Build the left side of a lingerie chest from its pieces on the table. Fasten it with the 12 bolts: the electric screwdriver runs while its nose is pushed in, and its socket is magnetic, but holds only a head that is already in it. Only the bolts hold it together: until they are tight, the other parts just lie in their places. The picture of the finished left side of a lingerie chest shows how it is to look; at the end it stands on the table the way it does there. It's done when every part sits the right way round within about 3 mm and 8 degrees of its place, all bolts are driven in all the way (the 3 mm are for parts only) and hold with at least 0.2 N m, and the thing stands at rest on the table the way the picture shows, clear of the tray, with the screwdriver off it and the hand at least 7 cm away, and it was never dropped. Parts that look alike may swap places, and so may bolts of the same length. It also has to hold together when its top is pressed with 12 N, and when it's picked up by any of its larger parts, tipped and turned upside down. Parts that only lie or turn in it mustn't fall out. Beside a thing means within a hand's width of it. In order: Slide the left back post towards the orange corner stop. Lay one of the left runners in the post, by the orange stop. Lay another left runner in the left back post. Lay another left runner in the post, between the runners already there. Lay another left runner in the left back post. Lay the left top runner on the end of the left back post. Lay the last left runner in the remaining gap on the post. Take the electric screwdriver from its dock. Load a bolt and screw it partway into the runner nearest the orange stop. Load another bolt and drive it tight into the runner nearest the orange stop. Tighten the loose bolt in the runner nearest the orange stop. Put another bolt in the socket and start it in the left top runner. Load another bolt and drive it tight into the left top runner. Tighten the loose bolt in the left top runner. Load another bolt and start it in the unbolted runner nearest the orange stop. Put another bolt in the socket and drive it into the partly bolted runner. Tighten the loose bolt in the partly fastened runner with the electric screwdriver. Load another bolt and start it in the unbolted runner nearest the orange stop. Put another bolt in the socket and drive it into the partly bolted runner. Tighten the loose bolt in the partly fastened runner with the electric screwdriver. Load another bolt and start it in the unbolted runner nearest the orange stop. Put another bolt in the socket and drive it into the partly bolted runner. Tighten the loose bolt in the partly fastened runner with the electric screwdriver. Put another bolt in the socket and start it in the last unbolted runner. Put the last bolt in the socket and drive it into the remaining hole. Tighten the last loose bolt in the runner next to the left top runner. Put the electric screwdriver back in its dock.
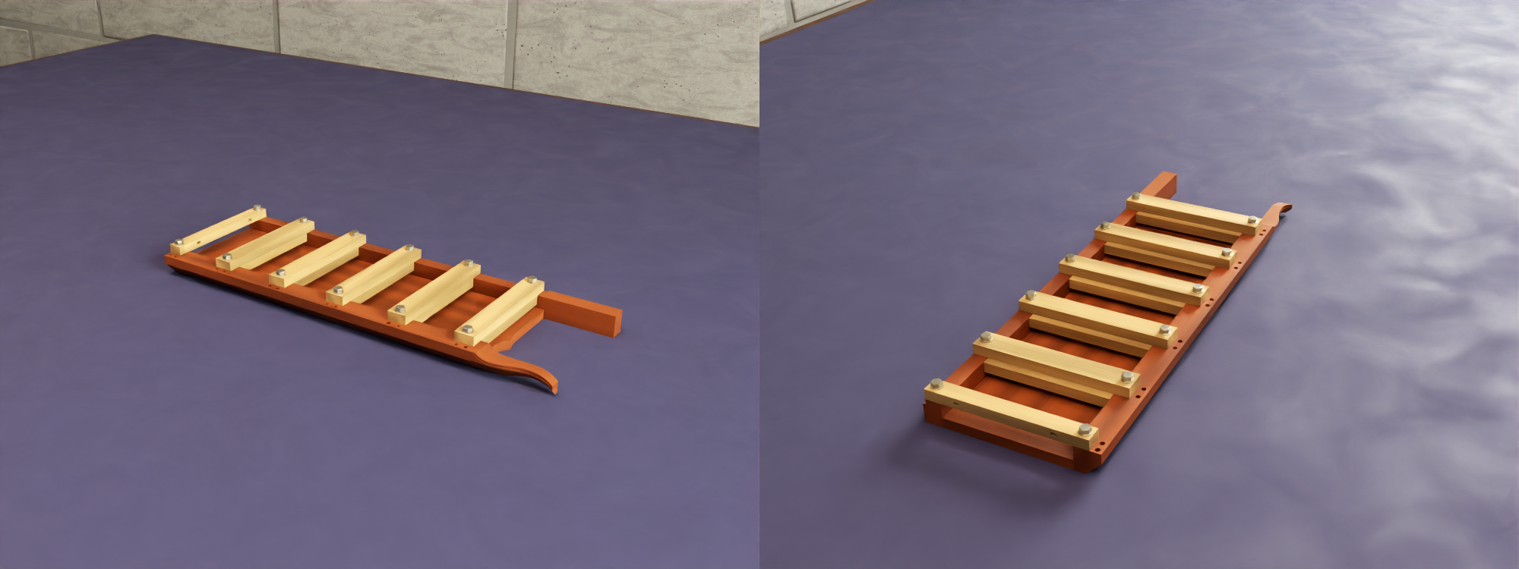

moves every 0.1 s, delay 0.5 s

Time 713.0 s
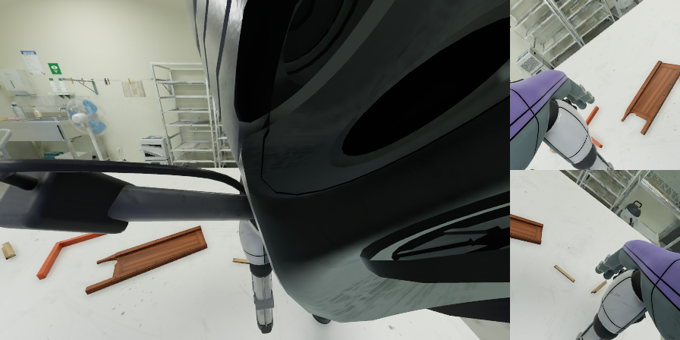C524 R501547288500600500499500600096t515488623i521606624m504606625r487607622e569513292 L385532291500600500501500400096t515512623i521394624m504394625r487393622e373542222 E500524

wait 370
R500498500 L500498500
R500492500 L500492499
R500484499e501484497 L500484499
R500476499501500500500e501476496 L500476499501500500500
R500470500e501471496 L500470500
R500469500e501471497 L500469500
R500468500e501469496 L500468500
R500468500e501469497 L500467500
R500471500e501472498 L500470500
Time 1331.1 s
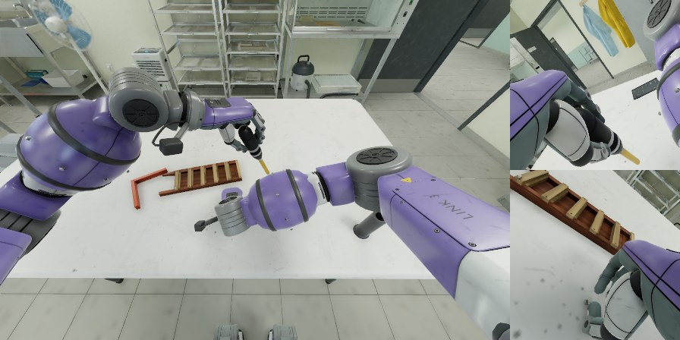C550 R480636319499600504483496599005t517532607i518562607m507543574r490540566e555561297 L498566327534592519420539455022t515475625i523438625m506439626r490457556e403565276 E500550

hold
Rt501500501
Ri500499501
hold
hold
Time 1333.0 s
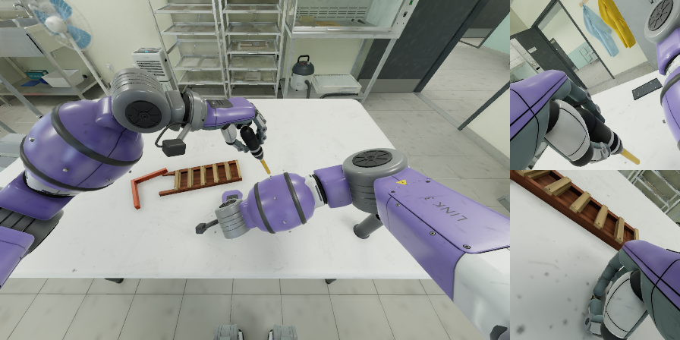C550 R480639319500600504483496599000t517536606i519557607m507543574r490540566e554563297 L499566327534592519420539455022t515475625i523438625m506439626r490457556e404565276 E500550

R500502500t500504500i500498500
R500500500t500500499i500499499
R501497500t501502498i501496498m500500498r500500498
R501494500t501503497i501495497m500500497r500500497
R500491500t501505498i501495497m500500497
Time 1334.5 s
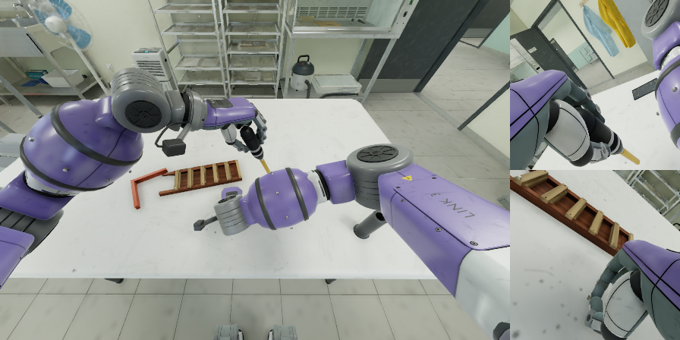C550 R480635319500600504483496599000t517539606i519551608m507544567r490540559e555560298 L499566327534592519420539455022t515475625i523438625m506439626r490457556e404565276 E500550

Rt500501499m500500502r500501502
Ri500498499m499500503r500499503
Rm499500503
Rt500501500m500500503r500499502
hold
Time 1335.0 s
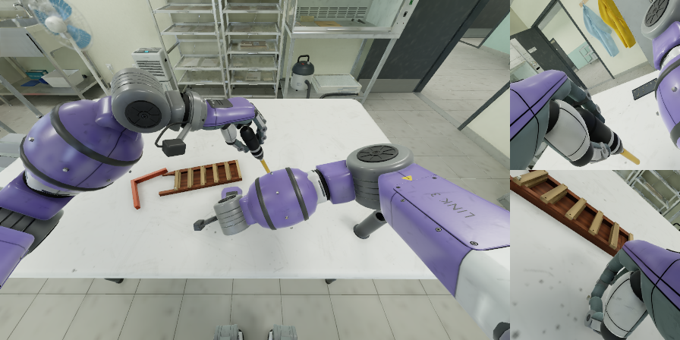C550 R480635319500600504483496599000t518539606i519551608m507544564r490542557e555560298 L499566327534592519420539455022t515475625i523438625m506439626r490457556e404565276 E500550

Ri500499499m500500502r500500502
hold
hold
Ri501498499m500500501
hold
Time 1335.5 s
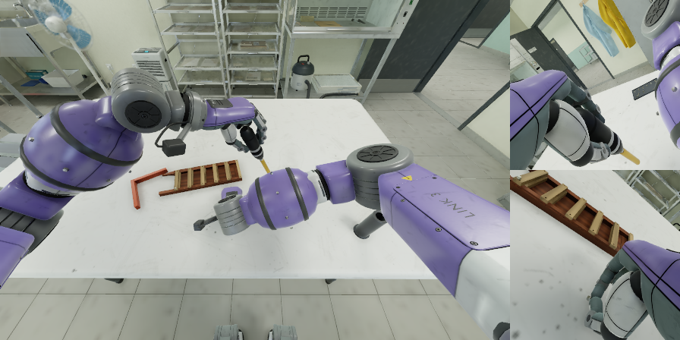C550 R480635319500600504483496599000t518538606i519551608m506544567r490541560e555560298 L499566327534592519420539455022t515475625i523438625m506439626r490457556e404565276 E500550

hold
Ri500498499
hold
hold
hold
hold
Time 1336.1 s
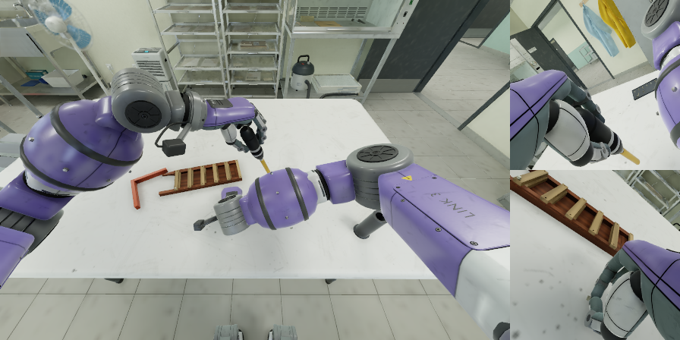C550 R480635319500600504483496599000t518538606i520551608m506544569r490541562e555560298 L499566327534592519420539455022t515475625i523438625m506439626r490457556e404565276 E500550

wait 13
R500499499500499500500 L497499499
R502498498501496498500 L489500494
R503495496502492495500 L480500489
R502492494502488493500e499486506 L473500486
R500488492503485492500 L471499485
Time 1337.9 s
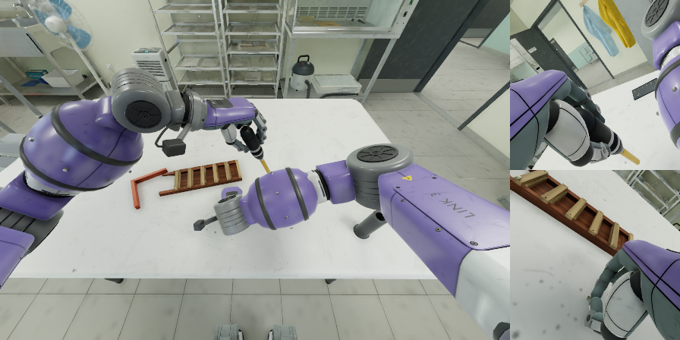C550 R480635319500600504483496599000t518538606i519551608m506544569r490541562e555560298 L499566327534592519420539455022t515475625i523438625m506439626r490457556e404565276 E500550

R497483491503484491500 L472499486
R494480490503484491500 L476498487
R490479489503484491500 L482499490499501501500
R488477488503483491500e485476507 L487499493
R489476487503483491500 L494499497
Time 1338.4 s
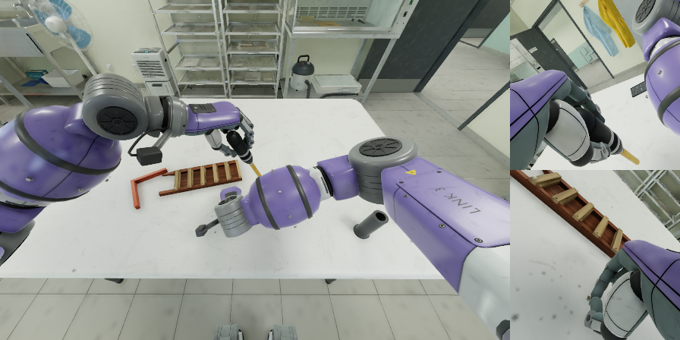C550 R481632317508599508467495594000t518538606i519551608m506544569r490541562e555556300 L489566322534592520420540455022t515475625i523438625m506439626r490457556e394563268 E500550

R491474485504483490500
R492473484503484490500 L500500500
R497471484503485491500e491472503
R511473483502489494500
R526481485
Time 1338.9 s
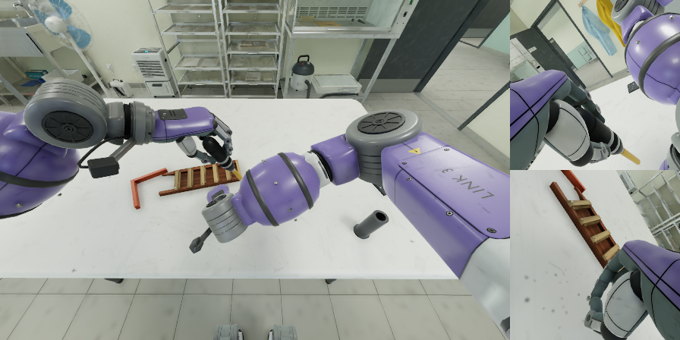C550 R477620311520596518440497580000t518538606i519551608m506544569r490541562e550544303 L480566317534592519419539456022t515475625i523438625m506439626r490457556e387558259 E500550

R538495492498505502500
R545507499497512506500e551519493
R547516504497516508500
R546518505497517509500
R541517505496516509500
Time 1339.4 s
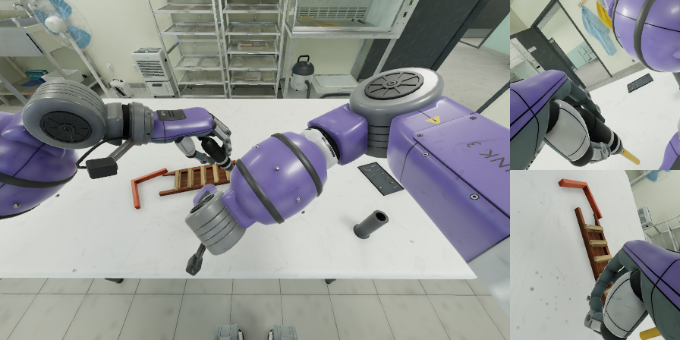C550 R478608304526592528425502566000t518538606i519551608m506544569r490541562e547534304 L480566317534592519419539456022t515475625i523438625m506439626r490457556e387558259 E500550

R538516505496517509500e544512481
R536515505497517509500
R535513505497517509500
R532510504497516508500e534505478
R527507502497514508500
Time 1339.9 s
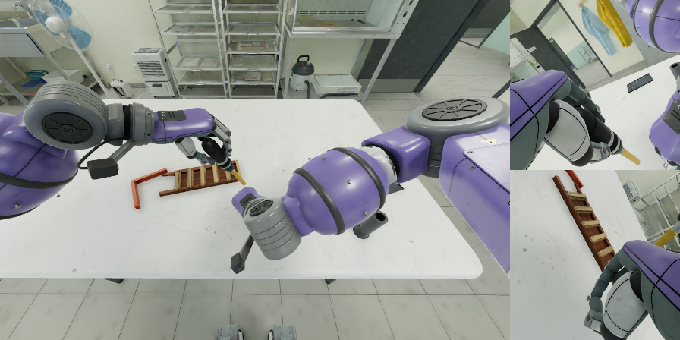C550 R502614304519597516443497582000t518538606i519551608m506544569r490541562e576543298 L480566317534592519419539456022t515475625i523438625m506439626r490457556e387558259 E500550

R522505500498512507500
R516503499498510506500
R511501499498509504500e510500492
R507500499499507503500 Lt502477494
R504500499
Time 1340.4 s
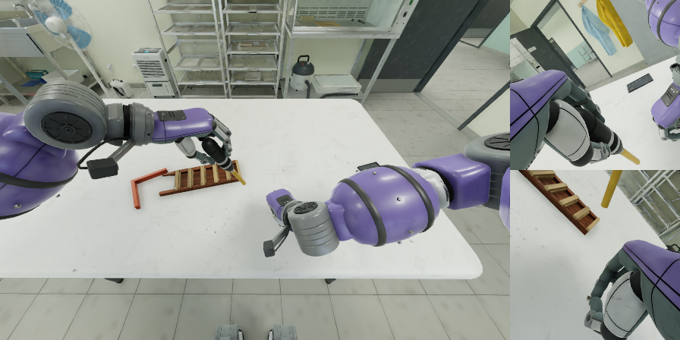C550 R519620306507600507470496595000t518538606i519551608m506544569r490541562e595547287 L480566317534592519419539456022t515475625i523438625m506439626r490457556e387558259 E500550

hold
Lt502478493
hold
hold
hold
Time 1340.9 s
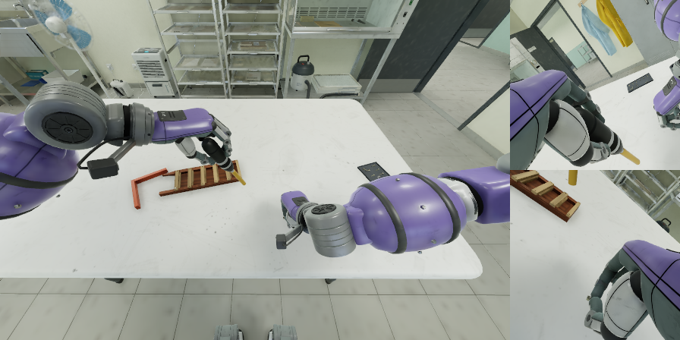C550 R524620306500600504484496599000t518538606i519551608m506544569r490541562e600547282 L480566317534592519419539456022t515475625i523438625m506439626r490457556e387558259 E500550

hold
hold
hold
hold
hold
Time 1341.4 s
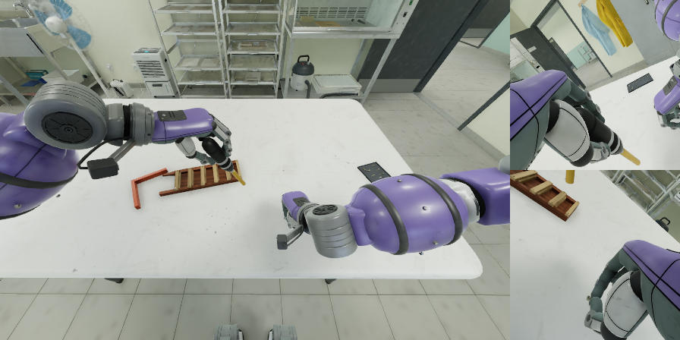C550 R524620305500600504483496599000t518538606i519551608m506544569r490541562e600547282 L480566317534592519419539456022t515475624i523438625m506439626r490457556e387558259 E500550

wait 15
R500498500499500501500
R500492500499500503500
R501486501499500505500
R499484503499500509500
R497486506498500512500
R495490507497499515500e515492486
R493493509497499516500
R493494510496499517500
R492495511496499516500
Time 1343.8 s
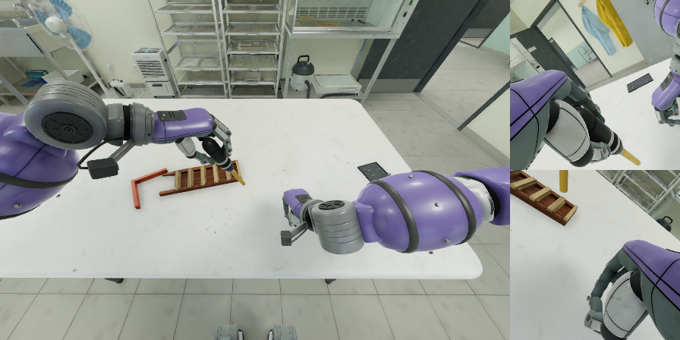C550 R524616306493600503484496599000t518538606i519551608m506544569r490541562e604545279 L480566317534592519419539456022t515475624i523438625m506439626r490457556e387558259 E500550

R492497511496499516500
R490499512496499516500
R490500513496499516500
R490501512496499516500e499505499
R490501513496499516500
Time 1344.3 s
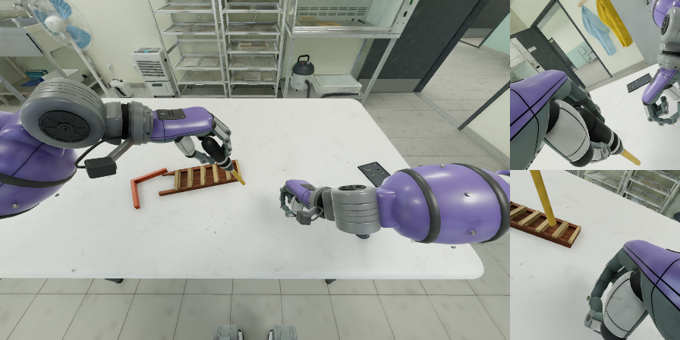C550 R520613309466594496483498599000t518538606i519551608m506544569r490541562e611544271 L481568316534592518419539456022t515475624i523438625m506439626r490457556e388561259 E500550

R490501513496499516500
R489501513496499516500 Lt501478494
R487501512496499516500
R486502511495499516500
R486502510495499516500
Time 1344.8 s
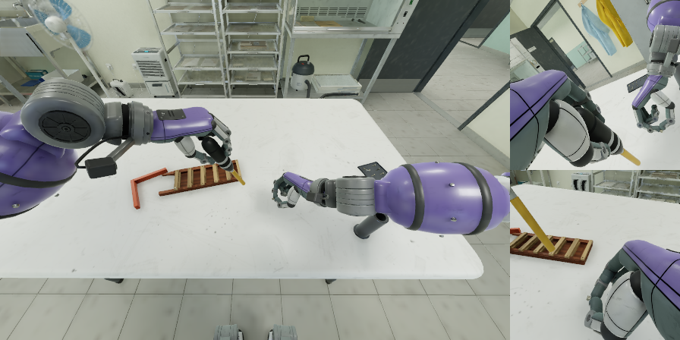C550 R513611316442580488481500598000t518538606i519551608m506544569r490541562e611544271 L480566317534592519419539456022t515475624i523438625m506439626r490457556e387558259 E500550

R486502510495499515500
R485501508494499515500
R484499505495499514500
R484499502495499512500
R484499500496499510500
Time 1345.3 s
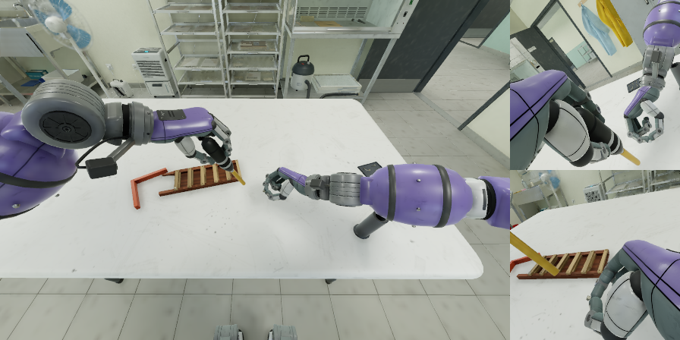C550 R506611322422559480478503597000t518538606i519551608m506544569r490541562e607551273 L480566317534592519419539456022t515475624i523438625m506439626r490457556e387558259 E500550

R484498499497500508500
R484499496
R487498495
hold
R498500499
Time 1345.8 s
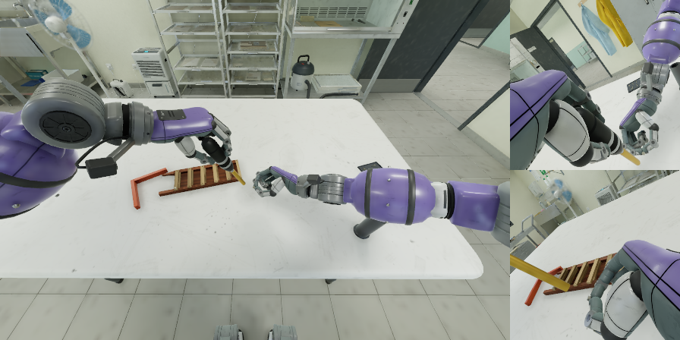C550 R497610324411538474475507596000t518538606i519551608m506544569r490541562e601558276 L480566317534592519419539456022t515475624i523438625m506439626r490457556e387558259 E500550

hold
hold
hold
hold
Lt502478494
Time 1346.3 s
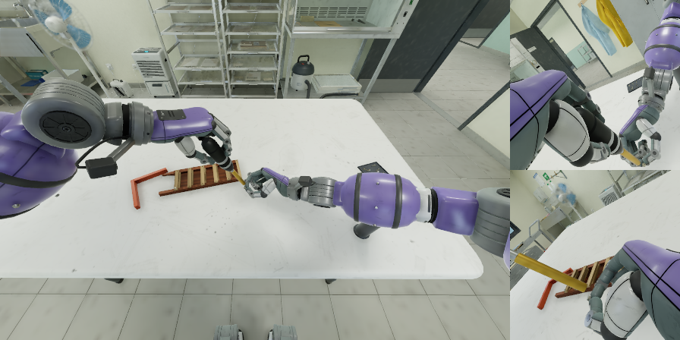C550 R492609323410535474475507596000t518538606i519551608m506544569r490541562e599562276 L480566317534592519419539456022t515475624i523438625m506439626r490457556e387558259 E500550

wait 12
R500499500
R500497502498501499500
R500496504497503497500
R500495504
R499496503
R500497502
hold
R500500500
hold
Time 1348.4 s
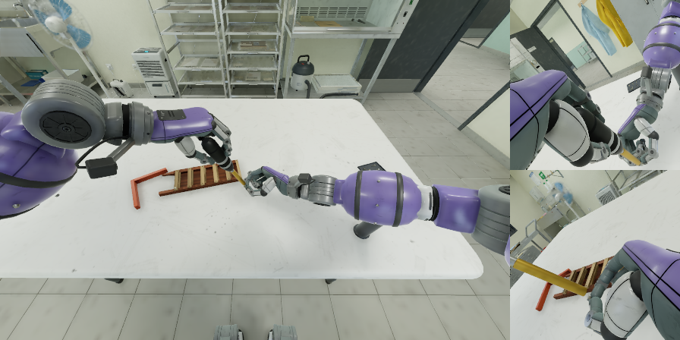C550 R492608324410536475477510597000t518538606i519551608m506544569r490541562e600560277 L480566317534592519419539456022t515475624i523438625m506439626r490457556e387558259 E500550

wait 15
R500500499500501499500
R499499499500502499500
hold
R500498499
hold
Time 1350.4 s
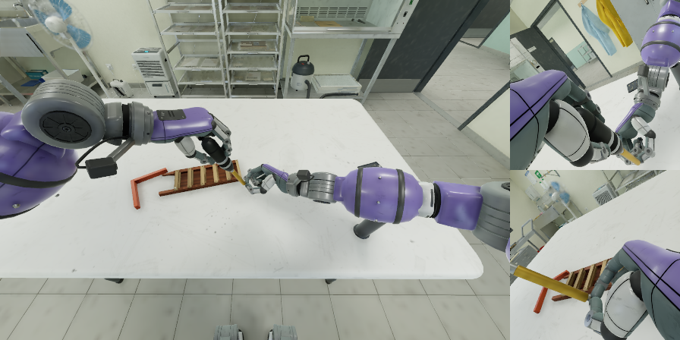C550 R492607325410536475477510597000t518538606i519551608m506544569r490541562e599560277 L480566317534592519419539456022t515475624i523438625m506439626r490457556e387558259 E500550

R501499499
hold
hold
hold
hold
